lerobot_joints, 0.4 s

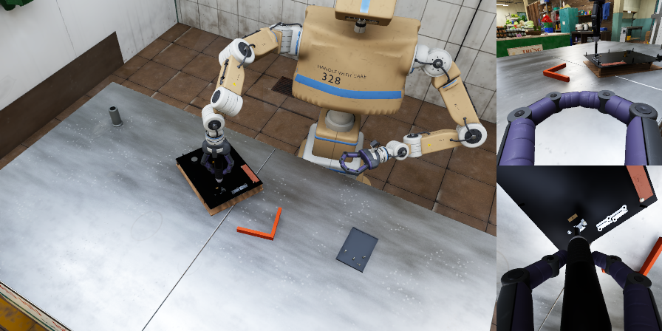R joints 113 22 -136 48 -71 40 17, 525 -372 165, 4 3 -100, -17 98 2, 22, tips 0 -19 145, 0 19 146. L joints 30 45 -93 117 32 0 122, 340 37 106, 57 -82 -3, -82 -57 0, 0, tips 0 6 130, 0 -4 130. Torso joints 446. Base. Camera 1410 -16 1270, -64 -18 -75, -27 96 0
{"right_j1.pos": 112.8, "right_j2.pos": 21.6, "right_j3.pos": -135.5, "right_j4.pos": 48.0, "right_j5.pos": -70.7, "right_j6.pos": 39.7, "right_j7.pos": 16.6, "right_grip.pos": 18, "right_thumb_x.pos": 0.0, "right_thumb_y.pos": -19.3, "right_thumb_z.pos": 145.2, "right_index_x.pos": 0.0, "right_index_y.pos": 19.4, "right_index_z.pos": 146.0, "left_j1.pos": 30.4, "left_j2.pos": 45.1, "left_j3.pos": -93.4, "left_j4.pos": 116.6, "left_j5.pos": 32.1, "left_j6.pos": -0.4, "left_j7.pos": 122.0, "left_grip.pos": 0, "left_thumb_x.pos": 0.0, "left_thumb_y.pos": 6.0, "left_thumb_z.pos": 129.6, "left_index_x.pos": 0.0, "left_index_y.pos": -3.7, "left_index_z.pos": 130.0, "t1.pos": 446.0, "forward.pos": 0.0, "left.pos": 0.0, "turn_left.pos": 0.0}

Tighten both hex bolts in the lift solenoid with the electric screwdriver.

{"right_j1.pos": 107.4, "right_j2.pos": 21.2, "right_j3.pos": -124.7, "right_j4.pos": 38.7, "right_j5.pos": -80.1, "right_j6.pos": 33.1, "right_j7.pos": 6.8, "right_grip.pos": 6, "right_thumb_x.pos": 0.0, "right_thumb_y.pos": 9.7, "right_thumb_z.pos": 130.6, "right_index_x.pos": 0.0, "right_index_y.pos": -20.9, "right_index_z.pos": 122.4, "left_j1.pos": 30.6, "left_j2.pos": 45.2, "left_j3.pos": -93.3, "left_j4.pos": 117.1, "left_j5.pos": 31.9, "left_j6.pos": -0.8, "left_j7.pos": 122.0, "left_grip.pos": 0, "left_thumb_x.pos": 0.0, "left_thumb_y.pos": 1.3, "left_thumb_z.pos": 126.6, "left_index_x.pos": 0.0, "left_index_y.pos": 3.3, "left_index_z.pos": 125.9, "t1.pos": 443.7, "forward.pos": 0.0, "left.pos": 0.0, "turn_left.pos": 0.0}
